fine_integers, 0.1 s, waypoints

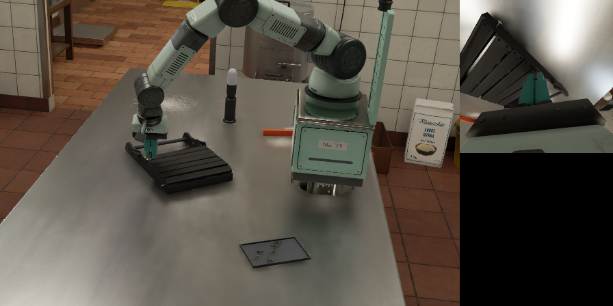R 501 86 77, 3 -30 -95, 99 11 0, 6. Camera 143 1740 874, 7 -90 -42, -99 -11 6
50079,8628,7724,19348,21585,-2997,634

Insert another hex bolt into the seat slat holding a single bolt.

49848,8997,7346,19312,21599,-3068,559
